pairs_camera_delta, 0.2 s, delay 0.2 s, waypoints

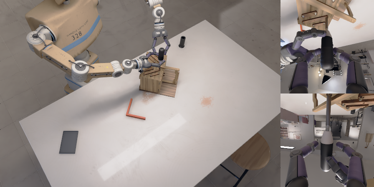R 125 -223 1447, 86 -29 42, -48 -74 48, 50, tips 0 -33 146, 0 33 146. L 129 -248 1419, 10 94 31, 98 -14 10, 28, tips 0 22 145, 0 -23 146. Base. Camera 2135, 0 -55 -84

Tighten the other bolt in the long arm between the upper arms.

R: position x=+0 y=+3 z=+4 rotation rx=+0.1 ry=+0.2 rz=+0.1 grip=-1 thumb thumb_x=+0 thumb_y=+0 thumb_z=-1 index index_x=+0 index_y=+0 index_z=+0 | L: position x=+0 y=+3 z=+5 rotation rx=+0.1 ry=-0.1 rz=+0.0 grip=-15 thumb thumb_x=+0 thumb_y=-27 thumb_z=-12 index index_x=+0 index_y=+41 index_z=-22 | base forward=+0 left=-1 turn_left=+0.0
